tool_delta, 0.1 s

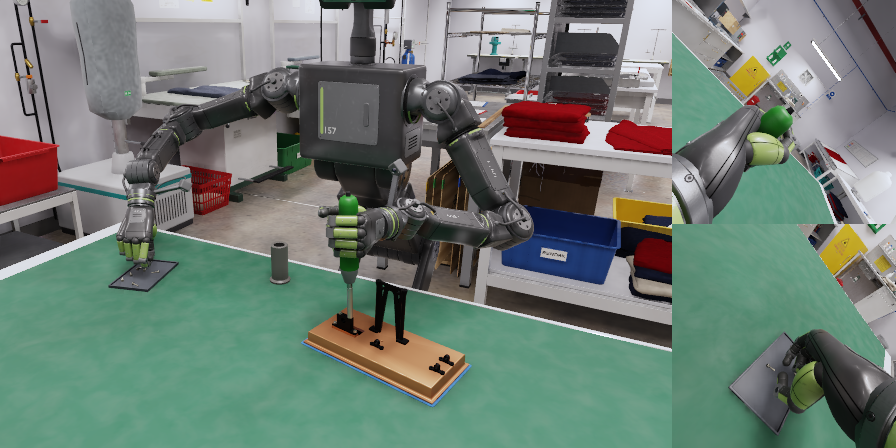R -433 541 1128, 0 100 0, 8 0 -100, 2, tips 18 34 106, 18 60 108, 6 43 74, -10 40 66, -21 39 59. L -36 317 833, -99 -5 -16, -16 14 98, 0, tips 35 -63 103, 20 -36 71, 5 -35 70, -9 -30 65, -21 -29 64. Base. Camera 562, 0 36 93, 100 -1 0

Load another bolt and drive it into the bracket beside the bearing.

R500500500500500500501t500500501i500500500m500500500r500500500l500500500 L498500500500501499500t499497498i501493484m500490484r498486489l499490483 B500500500
